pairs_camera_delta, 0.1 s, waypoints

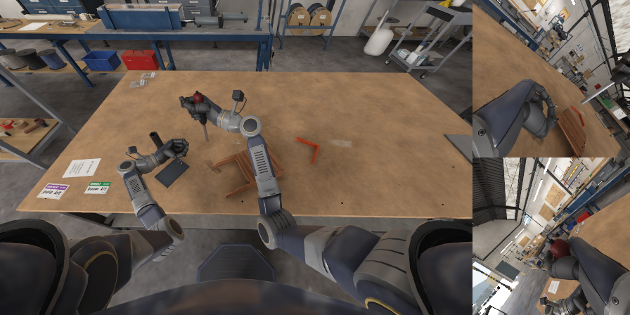R -181 -153 493, -97 18 -15, -23 -83 51, 0, tips 35 65 102, 20 39 67, 6 37 67, -9 33 63, -22 31 60. L -199 -36 676, 99 7 9, 0 82 -57, 0, tips 18 -40 106, 19 -53 107, 6 -45 62, -10 -43 56, -22 -42 51. Base. Head 0 55. Camera 698, 0 -57 -82

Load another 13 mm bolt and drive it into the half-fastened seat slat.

R: position x=-32 y=+8 z=-3 rotation rx=+0.9 ry=+0.1 rz=+0.2 thumb thumb_x=-1 thumb_y=+3 thumb_z=-1 index index_x=+1 index_y=+8 index_z=-10 middle middle_x=+0 middle_y=+6 middle_z=-9 ring ring_x=-2 ring_y=+9 ring_z=-8 little little_x=+0 little_y=+11 little_z=-12 | L: position x=+35 y=-3 z=-4 rotation rx=+0.0 ry=+10.9 rz=-7.8 thumb thumb_x=+0 thumb_y=-3 thumb_z=-2 index index_x=+0 index_y=+3 index_z=-2 middle middle_x=+0 middle_y=+0 middle_z=+0 ring ring_x=+0 ring_y=+0 ring_z=+0 little little_x=+1 little_y=+0 little_z=+0 | base forward=+0 left=+0 turn_left=+0.0 | head pan=-0.3 tilt=+0.2
